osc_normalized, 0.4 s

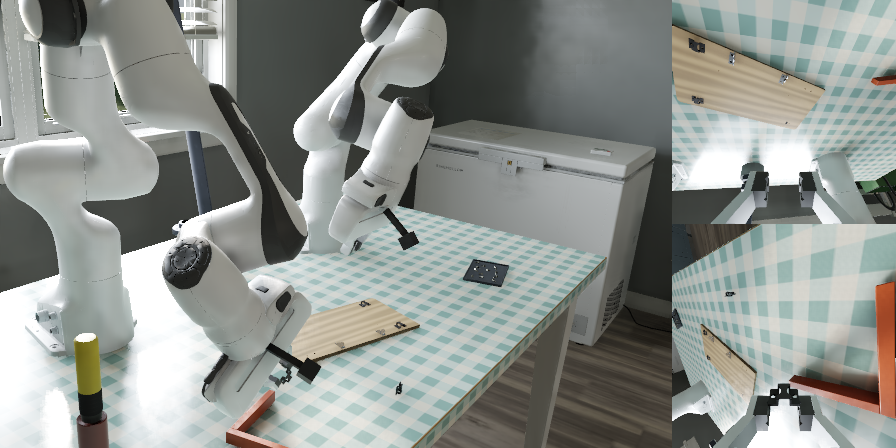R 518 -351 103, 5 59 -80, -3 -80 -59, 23. L 448 -67 214, -31 -12 -94, 13 -99 8, 25. Camera 1085 -1031 635, -55 78 -31, 81 59 5

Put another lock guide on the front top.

[-0.098, 0.285, 0.082, 0.244, -0.242, 0.283, 0.56, 0.002, -0.098, -0.022, -0.044, 0.015, -0.119, 0.38]
